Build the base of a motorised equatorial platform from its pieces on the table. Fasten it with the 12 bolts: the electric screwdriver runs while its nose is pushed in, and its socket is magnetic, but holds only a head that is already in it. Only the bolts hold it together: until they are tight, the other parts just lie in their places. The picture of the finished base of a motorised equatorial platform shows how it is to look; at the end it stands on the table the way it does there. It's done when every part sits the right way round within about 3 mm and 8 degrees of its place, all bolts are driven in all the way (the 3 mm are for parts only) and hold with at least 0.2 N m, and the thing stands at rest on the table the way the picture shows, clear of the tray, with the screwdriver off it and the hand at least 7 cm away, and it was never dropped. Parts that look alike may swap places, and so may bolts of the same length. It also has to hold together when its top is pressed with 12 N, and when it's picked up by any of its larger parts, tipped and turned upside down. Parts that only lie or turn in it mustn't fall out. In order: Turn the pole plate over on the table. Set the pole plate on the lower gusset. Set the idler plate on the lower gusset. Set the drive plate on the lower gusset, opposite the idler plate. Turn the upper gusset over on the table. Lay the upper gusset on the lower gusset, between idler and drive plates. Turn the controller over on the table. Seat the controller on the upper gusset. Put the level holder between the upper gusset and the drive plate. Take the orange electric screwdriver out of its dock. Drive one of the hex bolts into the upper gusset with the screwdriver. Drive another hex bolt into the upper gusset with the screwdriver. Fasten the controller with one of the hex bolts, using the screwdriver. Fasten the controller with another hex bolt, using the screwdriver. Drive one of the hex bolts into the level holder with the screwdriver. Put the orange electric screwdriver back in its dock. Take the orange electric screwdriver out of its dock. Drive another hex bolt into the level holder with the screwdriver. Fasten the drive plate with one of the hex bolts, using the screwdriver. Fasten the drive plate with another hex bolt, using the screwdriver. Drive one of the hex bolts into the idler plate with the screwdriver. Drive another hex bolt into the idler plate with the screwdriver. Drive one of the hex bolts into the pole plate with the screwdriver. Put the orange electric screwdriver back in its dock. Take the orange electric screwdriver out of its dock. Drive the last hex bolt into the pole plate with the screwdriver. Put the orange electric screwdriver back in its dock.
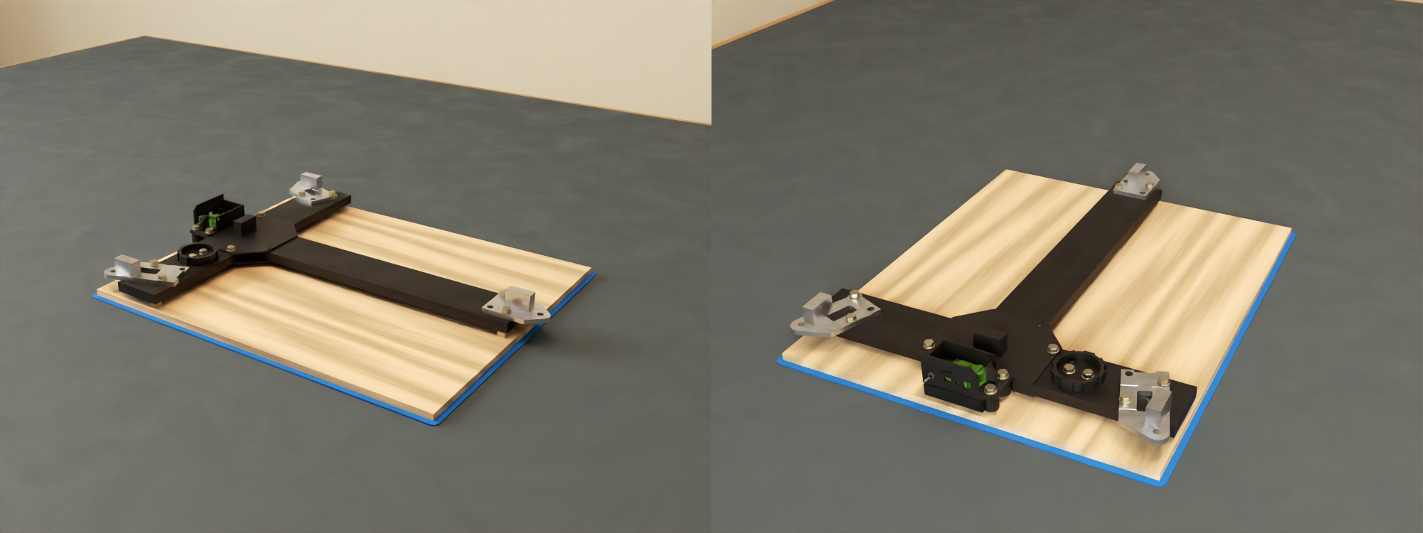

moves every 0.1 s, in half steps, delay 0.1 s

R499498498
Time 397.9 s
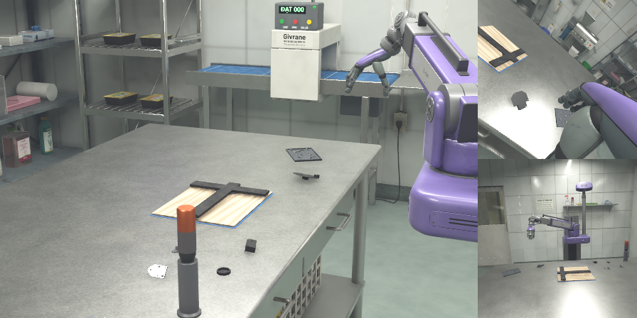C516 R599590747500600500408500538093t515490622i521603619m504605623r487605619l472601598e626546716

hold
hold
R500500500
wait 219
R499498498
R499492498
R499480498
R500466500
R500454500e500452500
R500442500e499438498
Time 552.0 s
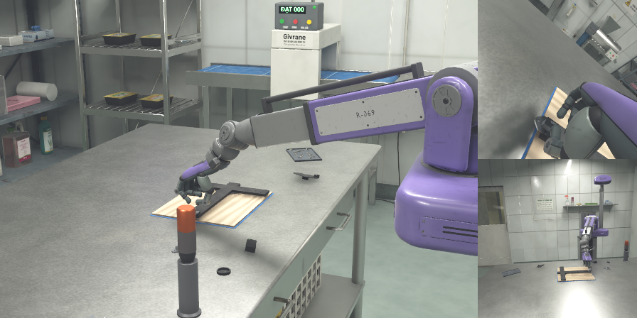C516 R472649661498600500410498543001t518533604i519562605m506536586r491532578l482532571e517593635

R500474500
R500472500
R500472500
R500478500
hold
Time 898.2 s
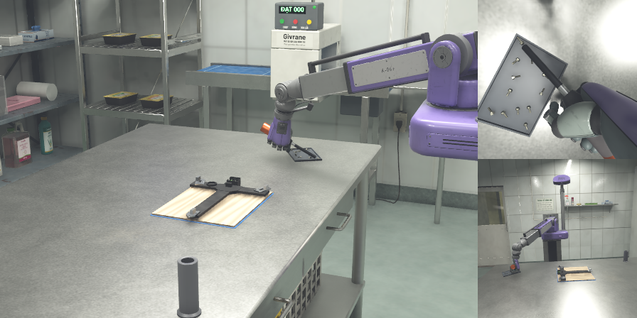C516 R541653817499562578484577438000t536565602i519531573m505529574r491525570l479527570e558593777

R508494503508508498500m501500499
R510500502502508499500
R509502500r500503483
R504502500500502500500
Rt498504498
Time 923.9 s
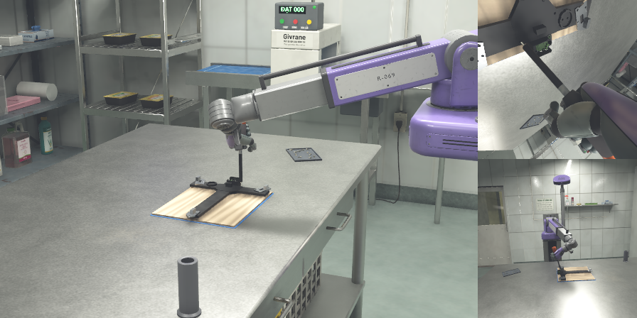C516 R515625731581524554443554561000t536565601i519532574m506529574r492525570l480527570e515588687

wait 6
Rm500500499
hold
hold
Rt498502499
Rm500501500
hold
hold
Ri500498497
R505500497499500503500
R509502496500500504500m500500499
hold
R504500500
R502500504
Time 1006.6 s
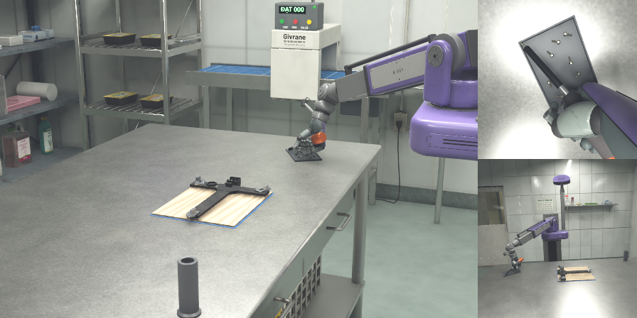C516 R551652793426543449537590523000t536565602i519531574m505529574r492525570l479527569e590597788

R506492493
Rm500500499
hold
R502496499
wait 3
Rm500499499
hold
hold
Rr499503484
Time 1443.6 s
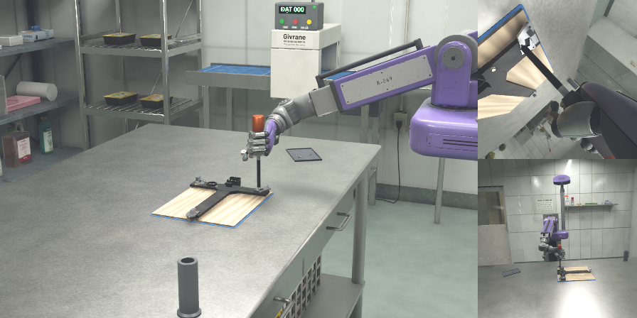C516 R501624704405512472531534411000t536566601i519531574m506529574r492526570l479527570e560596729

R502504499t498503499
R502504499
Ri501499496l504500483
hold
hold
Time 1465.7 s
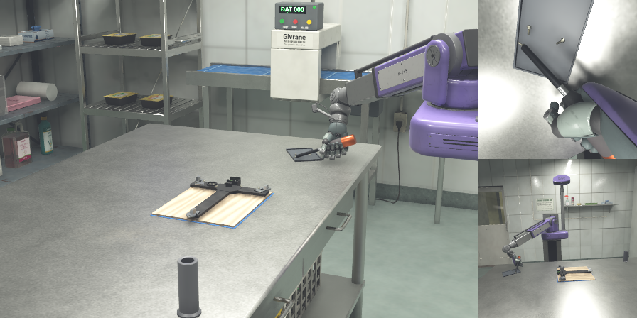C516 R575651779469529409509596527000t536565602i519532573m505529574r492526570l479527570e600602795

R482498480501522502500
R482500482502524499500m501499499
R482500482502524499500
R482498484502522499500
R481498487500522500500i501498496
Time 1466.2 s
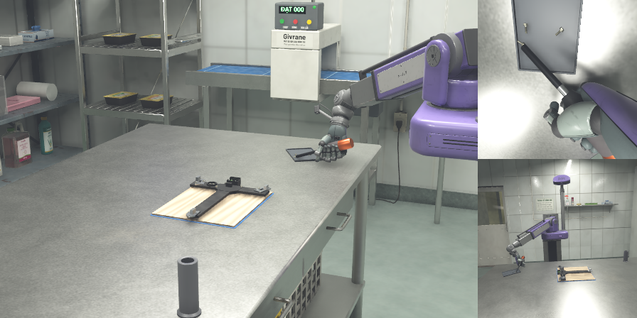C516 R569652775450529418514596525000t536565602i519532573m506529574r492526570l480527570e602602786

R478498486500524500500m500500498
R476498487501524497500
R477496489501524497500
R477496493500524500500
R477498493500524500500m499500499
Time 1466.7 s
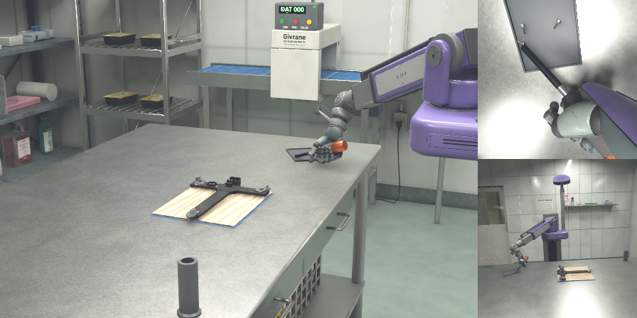C516 R562651772434529431520596521000t536565602i519531574m506529574r492526570l480527570e602601777

R477498493502522499500
R475496494502522499500
R474496497500524500500
R475498499500524500500
R479498503502518499500l503500483
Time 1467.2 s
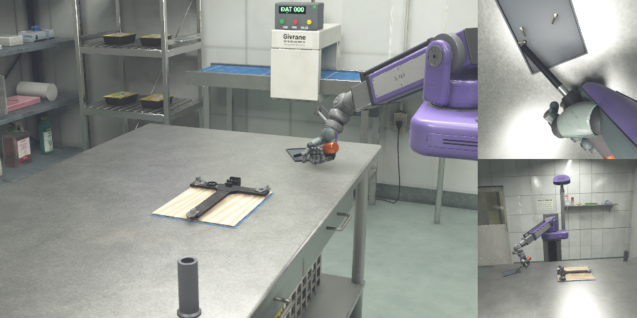C516 R555651771420529447523596517000t536565602i519531574m505529574r492526570l479527570e601601770

R486496513501510497500
R494498520m501500498
R497498526500502500500
R497498526i501499495
R497500526
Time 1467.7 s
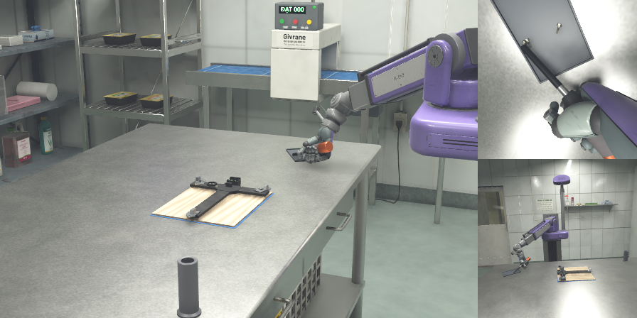C516 R552651776417529452524596515000t536565602i519531574m506529574r492526570l479527570e599601771

R499500525
R499498525
R497496526
R498496528
R498496528
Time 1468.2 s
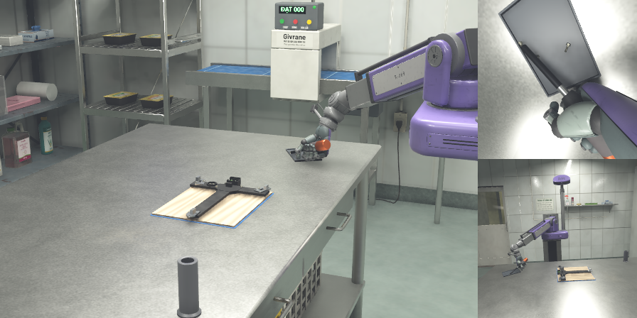C516 R551652783417529452524596515000t536565602i519531573m506529574r492526570l479527570e598601778

R499498525t499502498
R498498523
R496496524m499500499
R496496524
R496498520
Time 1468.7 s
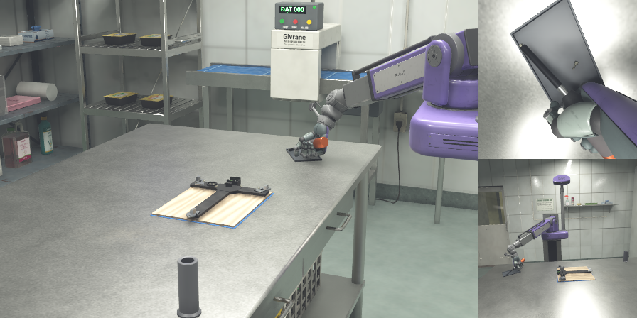C516 R550651791417528452524596515000t536565601i519531573m505529574r492526570l479527570e597601785

R497498512
hold
Rt498502500
R503496496m501500499l504500482
R504496494501500497500
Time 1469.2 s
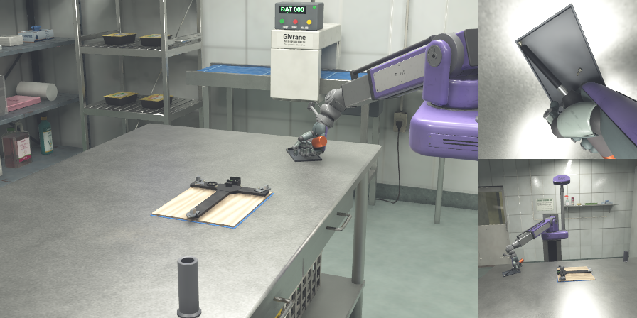C516 R549651793417528452524596515000t536565601i519531573m505529574r492526570l479527570e596602788

R504494494r500503482
R502494495i501500496
hold
R502496499
Ri501499496
hold
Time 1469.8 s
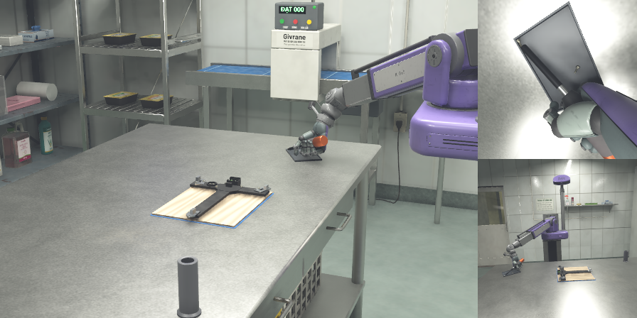C516 R550651792417529452525596515000t536565602i519532573m506529574r492526570l480527570e596601787

hold
Rl503500483
Rm499500499
hold
hold
hold
hold
hold
hold
Rm501500498
Rr499503483
hold
Ri500498496
hold
Rr500503483
hold
hold
hold
Ri501499496
Rm499500499
hold
hold
hold
hold
hold
Rm501500499
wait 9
Rm499500499
hold
hold
hold
hold
Ri501500495
Rm501500498
Rt497503498
hold
hold
Rt498502499
Ri501499496
hold
hold
hold
hold
hold
Rm499500499
hold
Ri501498496
hold
Rt499501500
hold
Rm501500499
hold
hold
hold
hold
Rt498502499
Ri501499495
hold
hold
Rt498503499
hold
hold
Rm499500498
hold
hold
Rt498503498
hold
hold
Ri501500496
Rm501500499
hold
hold
hold
hold
hold
hold
Ri501499495
hold
hold
hold
Rm499500498
Ri501498496
Rr499503484
Rt498502499
hold
hold
Rm501500499
Rr500503484
hold
hold
hold
Ri500499495
hold
hold
hold
Ri501499495
hold
Rm499500498
hold
R502492499
R505478502
R509468505502496495500
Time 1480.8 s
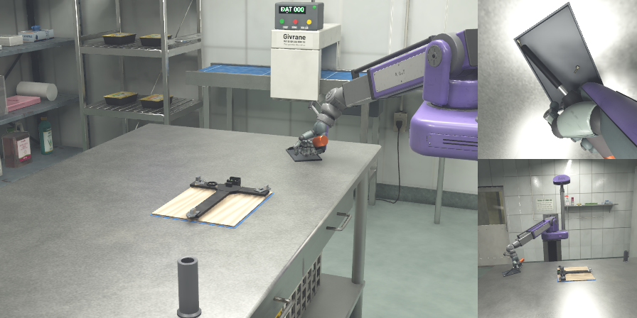C516 R550650792417529452525596515000t536565602i519531573m505529574r492526570l480527570e596600787

R514472507507490488500
R521478508511486481500m501500499
R529476510513482476500
R536476511514480473500
R538474515516478473500
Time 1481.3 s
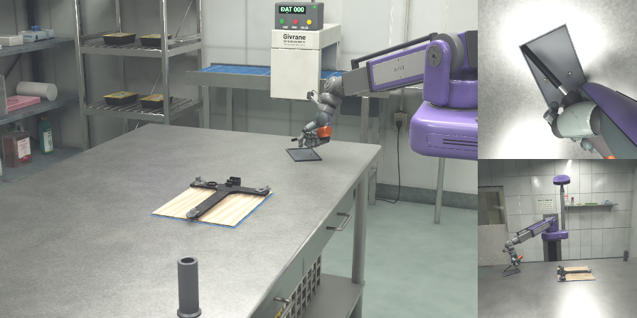C516 R555644794426542447534591524000t536565602i519531573m506529574r492526570l480527570e595591788

R539474517515478471500
R540472519515478471500
R540472519516478473500
R542474518516478473500
R540476519516480473500
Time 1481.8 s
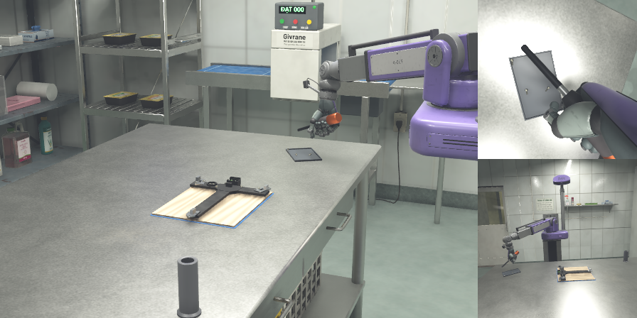C516 R567638799451565442548576544000t536565602i519531573m506529574r492526570l480527570e592580790

R535478517513484476500
R527484514510488484500i502499496
R520494510
R514500507m499500498
hold
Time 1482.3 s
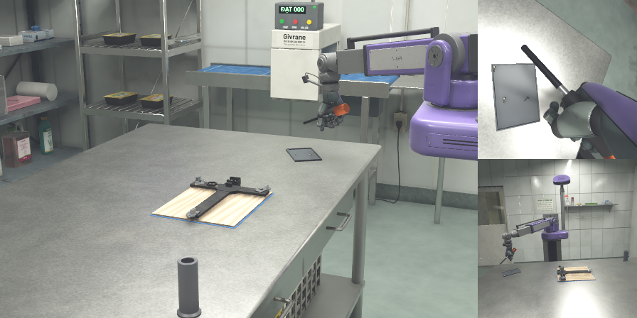C516 R576635803469577444553563557000t536565602i519531574m506529574r492526570l480527570e591575790

hold
hold
Ri501499495
Rt499503499
Rm501500499
hold
Ri500499496
hold
hold
hold
hold
hold
hold
Rt498502498
Rm499500498
hold
Rt498502499
hold
hold
hold
hold
Rt498502500m501500499
hold
hold
hold
hold
hold
hold
hold
Ri501499496
Rt497503498
hold
hold
Rm499500498
hold
hold
Rt498503499
hold
hold
hold
Rm501500499
hold
Rt499502498
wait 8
Rt498502500
R504500500502496499500m499500498
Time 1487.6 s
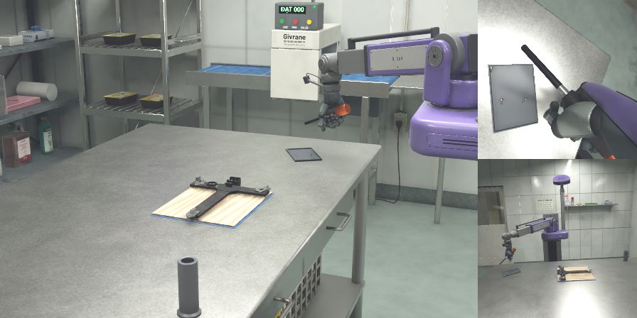C516 R576635803469577444553563557000t536566601i519531574m506529574r492526570l480527570e591575791

R514504502503488501500
R523510502504478505500
R531514505505470506500
R535518508507466506500
R536518510509464505500
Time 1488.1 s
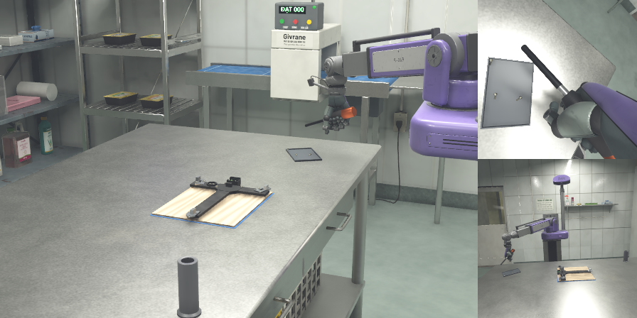C516 R582638804477577441539563567000t536565602i519531574m505529574r492526570l480527570e595577790

R534520511510462502500m501500498
R531520514510462502500
R528518518510462502500t498503498
R526518518510464502500
R525518519512464501500
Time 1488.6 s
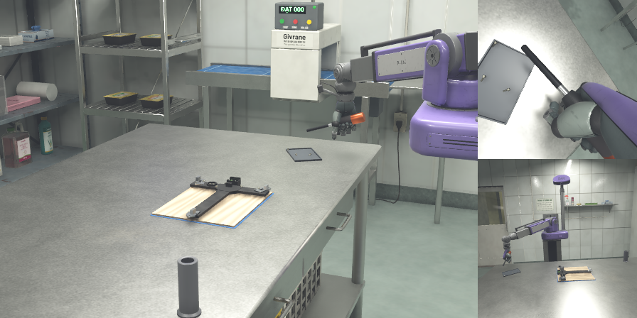C516 R591644808495581442510558581000t536565602i519531574m506529574r492526570l480527570e603582791

R522514523512464501500
R518510525513462498500
R515510526513462498500
R510510526513464498500m500500499
R508508525513464498500
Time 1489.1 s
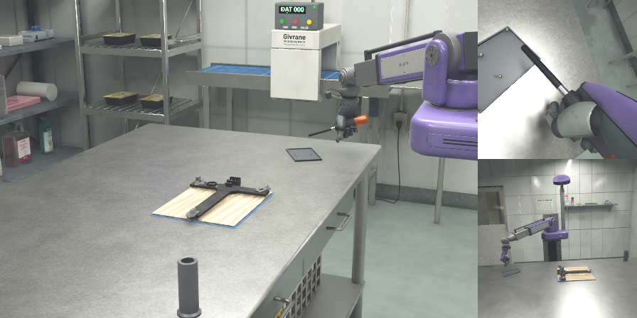C516 R597649815514586451480550584000t536565602i519531574m506529574r492526570l480527570e606585794

R508506525514464498500
R504504527514464496500
R501502526514464496500
R497500526514464496500
R494500525515464495500m499500499
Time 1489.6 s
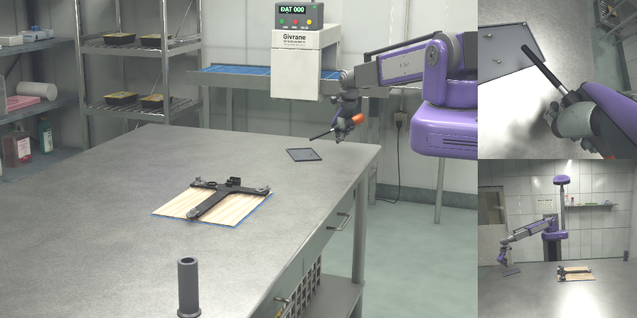C516 R598651823530590469453542578000t536565602i519531574m506529574r492526570l480527570e607588796

R490498525515464495500
R486496522514466493500
R485494520514466493500
R483494521514464493500
R483492521514464493500
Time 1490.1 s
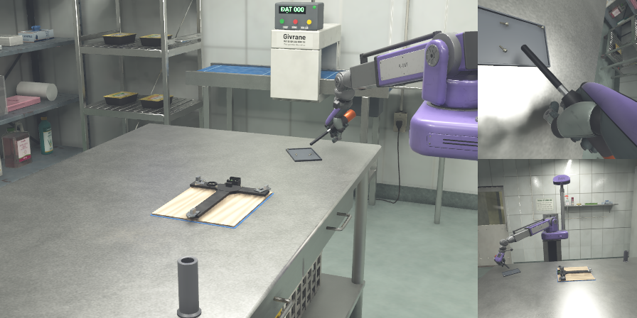C516 R595651831542590493432537563000t536565602i519531574m505529574r492526570l480527570e604589797

R483492519514466493500m501500498
R483492515513472494500
R484498508509478496500
R492510497
R498516492502496499500
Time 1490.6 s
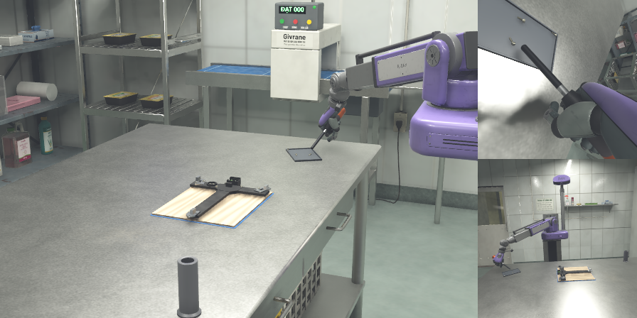C516 R591651836547587513419536547000t536565602i519531574m506529574r492526570l480527570e600589797

R501510493
R500500496501500502500
hold
hold
hold
hold
hold
hold
Ri502499495
hold
Rm499500499
hold
Ri501499495
hold
hold
hold
Rm501500499
Ri500499495
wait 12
Rm499501498
hold
hold
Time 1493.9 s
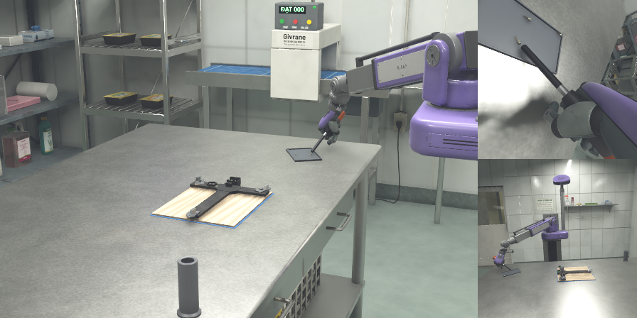C516 R591653835547587514419535547000t536565602i519531574m505529574r492526570l480527570e600592795

hold
Ri501498496
Rm500500499l503501484
hold
Rm501499499
Rr500503484
Rt499503499i501499495
Rm500500498
Rl503500483
hold
hold
hold
Rt498503498
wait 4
R499500498i501500496
R500502496498502501500
R499504494
R497506493m500500499
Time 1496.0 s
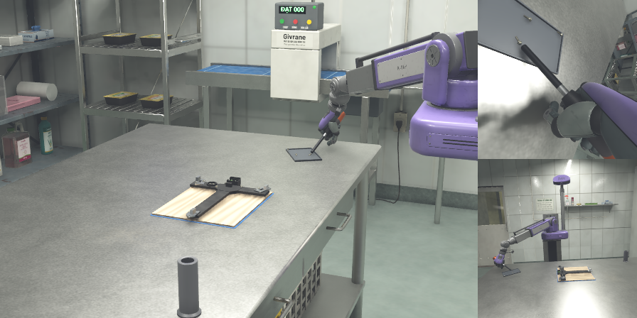C516 R591654834547588513419536547000t536565602i519532574m506529574r492526570l480527570e600592795

R494504492
R490500487
R486498485
R484496481i501499496
R483496479
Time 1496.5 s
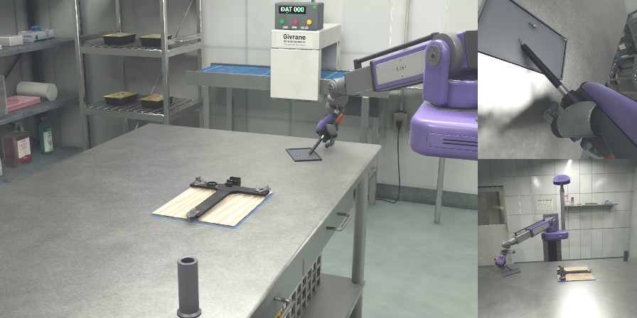C516 R588655831546588513419536547000t536565602i519532573m506529574r492526570l480527570e599593793

R483496477
R483496479
R484496481r499503484
R483498479t497502499
R483498479
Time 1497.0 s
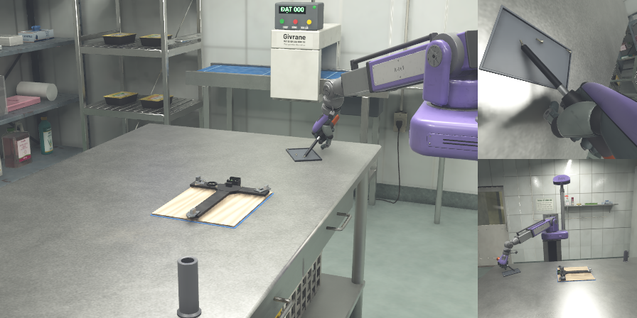C516 R584655826546588513419536547000t536565602i519532574m506529574r492526570l480527570e595593788

R484498481
R482498482
R482498480l503500482
R482498482
R484498485500498500500i500498496
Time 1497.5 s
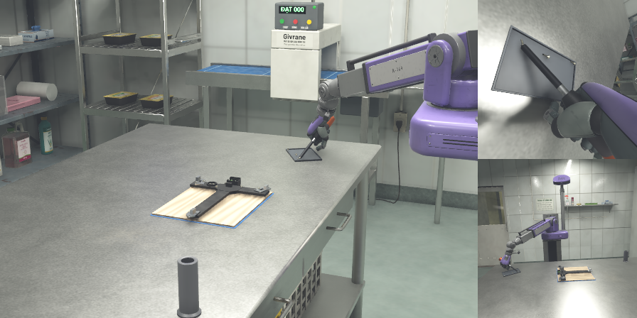C516 R579655821546588513419536547000t536565602i519532574m506529574r491526570l480527570e591593784

R483498497500490500500r500503484
R484498503501486502500
R490498502501488502500
R496496500502492499500
hold
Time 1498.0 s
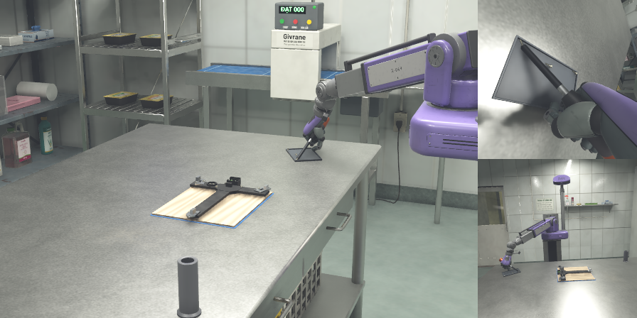C516 R575655821545588517415535540000t536565602i519531574m506529574r492526570l480527570e589593783

R500496500500500500500
R503496501i501499495
R504494503t499503499
R504492505
R503492505
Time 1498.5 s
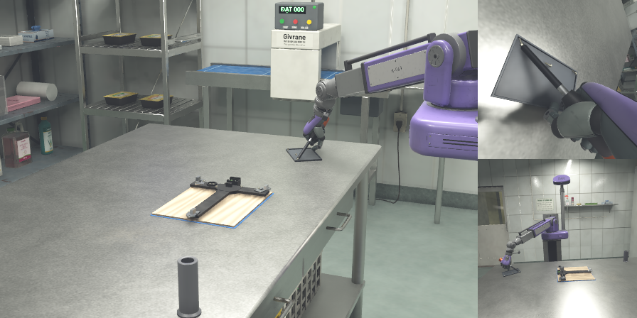C516 R576655821545588517415536540000t536565602i519531573m506529574r492526570l480527570e589593784

Rt498503498
hold
hold
Rm499501499
hold
Ri502499496
hold
hold
Rm501500498l504500482
Ri501500495
hold
hold
Rm500499499l503500482
hold
hold
hold
Ri500499496
hold
Rm500500498
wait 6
Ri501498496
Rr499503484
hold
hold
Rt498502499
hold
hold
Rm500501499r500503484
Ri501499495
hold
hold
hold
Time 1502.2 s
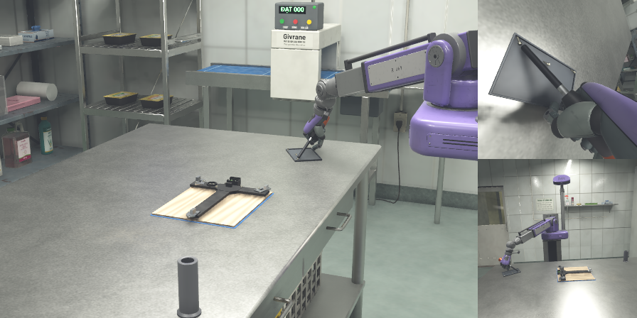C516 R576654822545588517415536540000t536565602i519531573m506529574r492526570l480527570e589592784

hold
Rm500500498
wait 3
Rm500499499
hold
hold
Ri501500495
Rt499503499
hold
hold
Ri501499496
Rm500500498
hold
R501496497499502498500l503500482
R505496496495506494500
R507496492490512489500
R510494489488516484500
R511492486483520479500t498502498m500501499
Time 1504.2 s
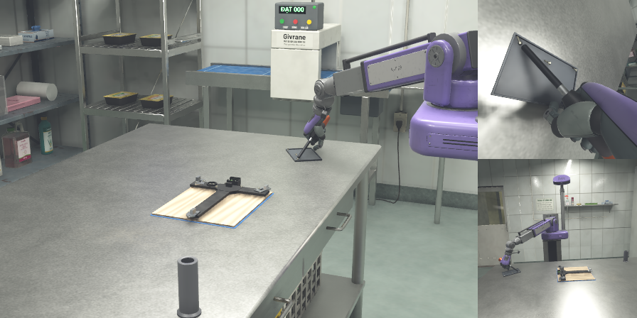C516 R577654821550586512419541542000t537565602i519532573m506529574r492526570l480527570e587592785

R513490485483522477500
R511490486483522477500
R508488485483522477500
R508488485483522477500
R508488485483522477500
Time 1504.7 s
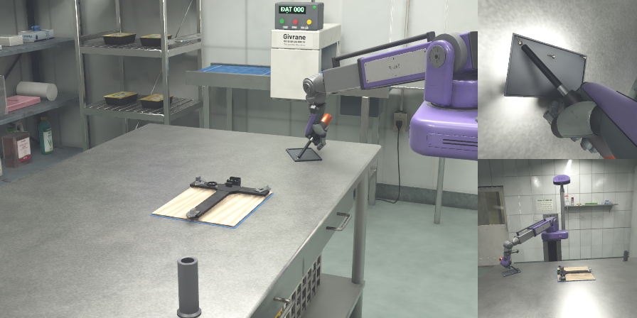C516 R580652816566574488438562548000t536566601i519532573m506529574r492526570l480527570e579590791

R507488486483522477500t498501500i501498496m500500499
R503488488484518481500
R502492490490512487500
R499498494495506494500
R497502495m500499498
